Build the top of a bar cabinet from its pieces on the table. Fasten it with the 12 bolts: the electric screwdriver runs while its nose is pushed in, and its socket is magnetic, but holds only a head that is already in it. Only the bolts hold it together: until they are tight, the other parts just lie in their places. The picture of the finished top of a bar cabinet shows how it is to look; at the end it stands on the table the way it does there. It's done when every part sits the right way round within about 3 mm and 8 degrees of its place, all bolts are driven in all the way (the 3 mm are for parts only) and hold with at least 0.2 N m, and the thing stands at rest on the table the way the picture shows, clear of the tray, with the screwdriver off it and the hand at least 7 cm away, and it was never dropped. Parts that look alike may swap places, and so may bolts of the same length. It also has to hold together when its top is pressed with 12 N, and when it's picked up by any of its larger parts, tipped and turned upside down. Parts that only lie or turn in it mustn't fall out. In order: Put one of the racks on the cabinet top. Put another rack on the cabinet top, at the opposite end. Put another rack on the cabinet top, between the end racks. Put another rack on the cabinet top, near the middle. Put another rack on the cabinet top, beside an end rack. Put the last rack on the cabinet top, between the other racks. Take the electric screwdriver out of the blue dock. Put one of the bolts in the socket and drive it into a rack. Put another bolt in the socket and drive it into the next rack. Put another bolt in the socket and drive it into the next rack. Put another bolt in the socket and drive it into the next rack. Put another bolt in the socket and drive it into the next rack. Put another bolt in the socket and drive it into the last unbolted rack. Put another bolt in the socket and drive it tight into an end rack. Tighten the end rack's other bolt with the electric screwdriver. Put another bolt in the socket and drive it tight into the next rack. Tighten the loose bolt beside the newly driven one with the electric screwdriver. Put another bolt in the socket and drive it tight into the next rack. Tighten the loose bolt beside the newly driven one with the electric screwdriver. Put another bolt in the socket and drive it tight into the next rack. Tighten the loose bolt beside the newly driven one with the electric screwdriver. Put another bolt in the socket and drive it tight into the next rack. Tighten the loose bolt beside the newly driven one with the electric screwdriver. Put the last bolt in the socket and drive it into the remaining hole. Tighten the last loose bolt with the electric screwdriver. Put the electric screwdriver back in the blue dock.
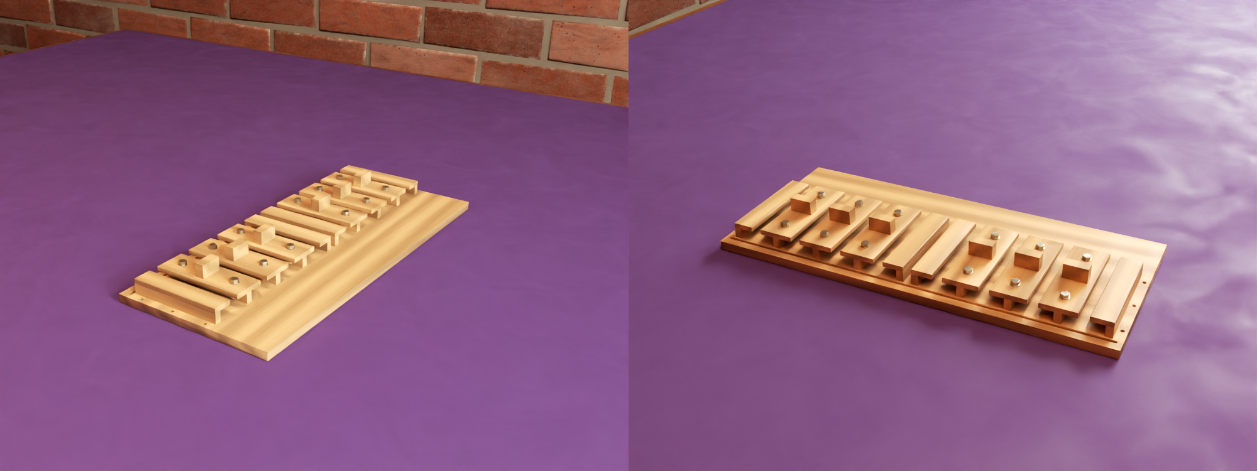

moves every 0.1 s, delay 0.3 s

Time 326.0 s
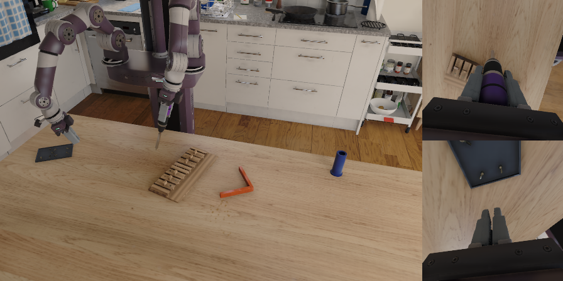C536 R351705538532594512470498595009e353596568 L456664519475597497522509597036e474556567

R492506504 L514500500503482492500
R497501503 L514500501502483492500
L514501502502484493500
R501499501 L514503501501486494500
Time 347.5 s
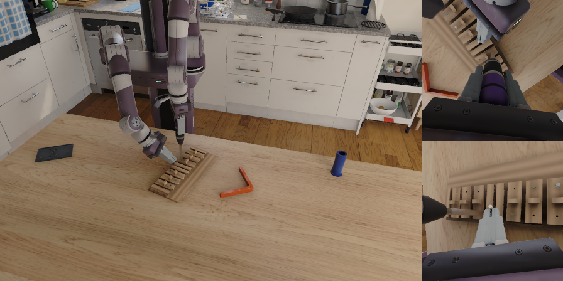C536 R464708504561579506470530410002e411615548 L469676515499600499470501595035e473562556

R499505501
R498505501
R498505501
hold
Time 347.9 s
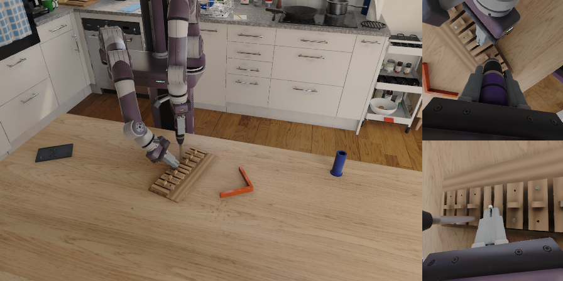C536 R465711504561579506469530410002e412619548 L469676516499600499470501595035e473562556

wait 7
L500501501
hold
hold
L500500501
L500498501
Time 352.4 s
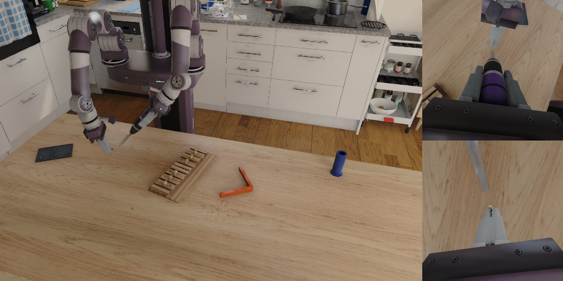C536 R395702515525597502511499401002e382588554 L431671519430571491488501599036e474570559

hold
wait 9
R504498502
R511496503
R513495503
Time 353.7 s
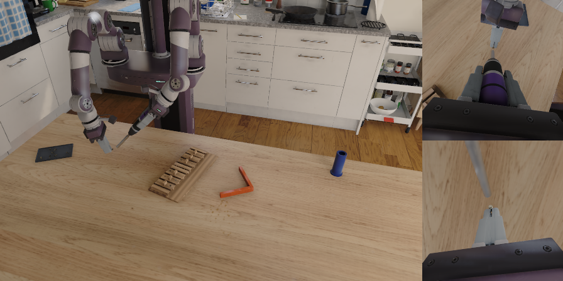C536 R395702515525597502511499401002e382588554 L430671519430571491488500599035e474570558

R509496501
R504495501
R502496501
R502497501
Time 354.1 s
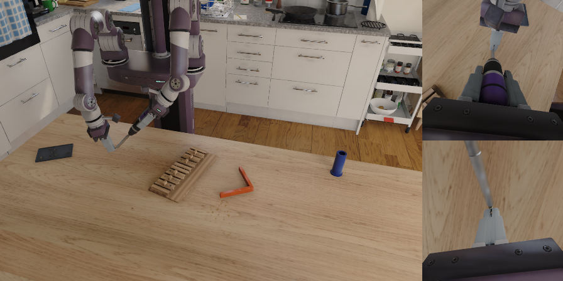C536 R399700516525597502511499401002e385587554 L430671520430571491488500599035e474570558

R503499501
R502499502
R500498503
R498497503
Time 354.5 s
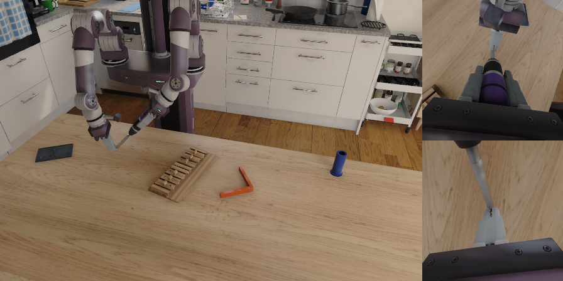C536 R400700516525597502511499401002e385587554 L430671519430571491488500599035e474570559

R498496501 L499499501499500501500
R498497499
R500498498
R501499498
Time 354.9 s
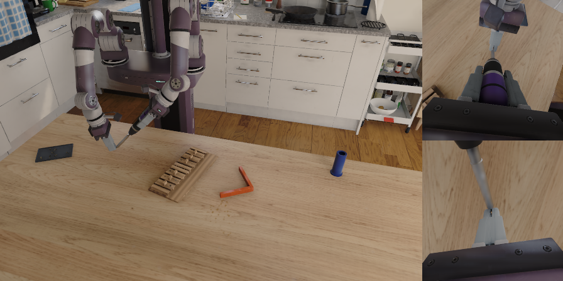C536 R399699516525597502511499401002e385586555 L430671520429570492489500599036e474570558

R502500500 L500499501
R502500502
R501500503
R500499504
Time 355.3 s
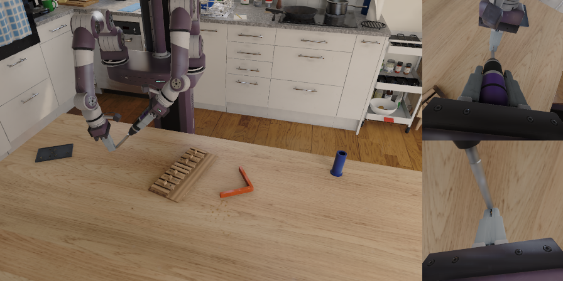C536 R399699515525597502511499401002e385587554 L430671519430571491488501599036e474570559

R499498503
R498497502
R499497500
L500499500497503500500
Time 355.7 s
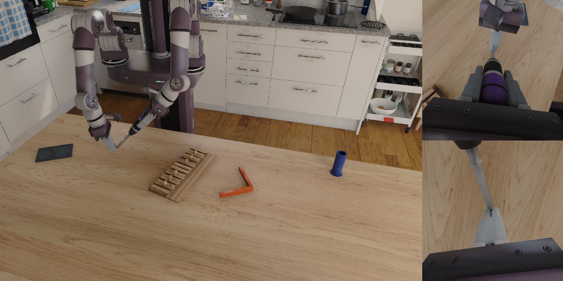C536 R399700516525597502511499401002e385586555 L430671520430571492489500599036e474570558

R501499501 L500499500491508499500
R502499501 L499499501487512498500
L499498501486514498500
L499499501486514499500
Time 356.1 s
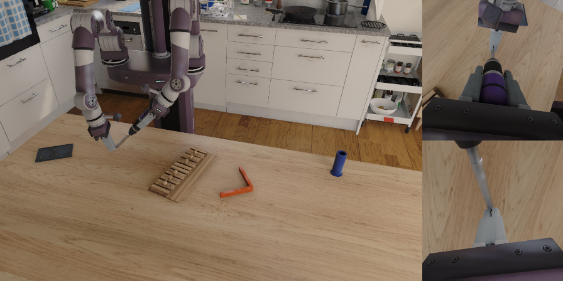C536 R399699516525597502511499401002e385586555 L430671519429570492494506600035e474570558

L499499501486514499500
L499499501486514499500
L499499501486514499500
L500498501486514499500
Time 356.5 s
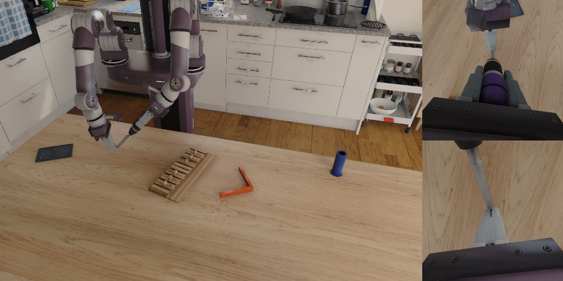C536 R399699516525597502511499401002e385586554 L430671519430571492515526595035e474571560

L500498502486514499500
L500499502486514499500
L500499501486514499500
L500498501489511499500
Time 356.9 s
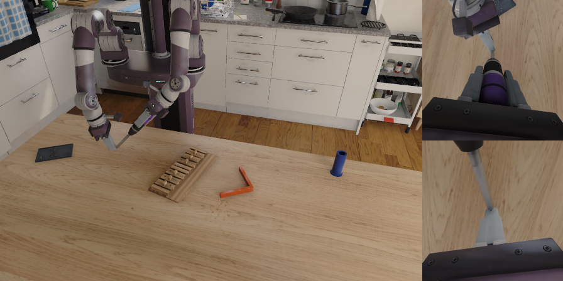C536 R400699516525597501511499401000e385586555 L430671519430571492534544583035e474572561

hold
hold
L500499502
hold
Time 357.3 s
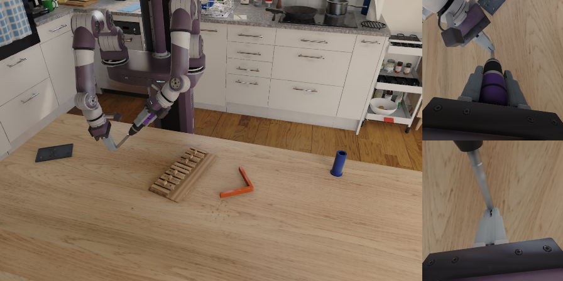C536 R400699516525597502511499401002e385586555 L430671519430571492547554570035e474573562

hold
hold
L500498501498503500500
L500498501493508499500
L499498501489511499500
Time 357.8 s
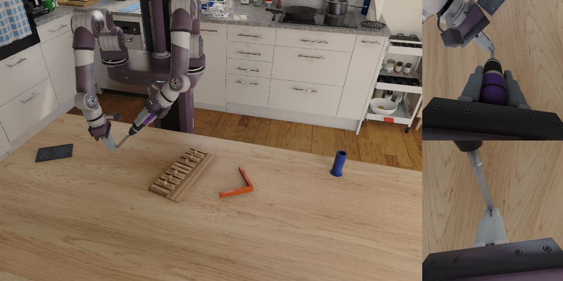C536 R400699516525597502511499401002e385586555 L430671519430571492546554570035e474573562

L499498502488513499500
L499498502488513499500
L499499502488513499500e500500499
L500499502488513499500
